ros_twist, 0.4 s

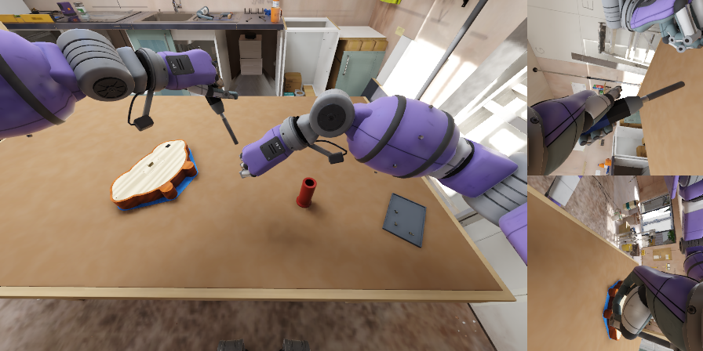R 487 30 925, 55 36 -75, -63 78 -8, 0, tips 17 40 106, 19 52 109, 6 45 63, -10 43 56. L 630 126 1053, 78 -6 -62, -18 93 -31, 0, tips 63 -97 79, 21 -37 82, 5 -33 71, -11 -31 64. Base. Head 0 50. Camera 180 0 1253, 64 0 -77, 0 -100 0

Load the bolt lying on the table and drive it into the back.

right_twist: {linear: {x: 0.000, y: -0.004, z: 0.013}, angular: {x: 0.03, y: -0.11, z: 0.11}}
right_gripper: {position: 0.000}
right_thumb: {thumb_x: 0.000, thumb_y: 0.000, thumb_z: 0.000}
right_index: {index_x: 0.000, index_y: 0.000, index_z: 0.000}
right_middle: {middle_x: 0.000, middle_y: 0.000, middle_z: 0.000}
right_ring: {ring_x: 0.000, ring_y: 0.000, ring_z: 0.000}
left_twist: {linear: {x: 0.001, y: -0.087, z: -0.025}, angular: {x: -0.20, y: 0.11, z: -0.11}}
left_gripper: {position: 0.000}
left_thumb: {thumb_x: 0.000, thumb_y: 0.000, thumb_z: 0.000}
left_index: {index_x: 0.000, index_y: 0.000, index_z: 0.000}
left_middle: {middle_x: 0.000, middle_y: 0.000, middle_z: 0.000}
left_ring: {ring_x: 0.000, ring_y: 0.000, ring_z: 0.000}
cmd_vel: {linear: {x: 0.000, y: 0.000}, angular: {z: 0.000}}
head: {pan: 0.00, tilt: 0.00}
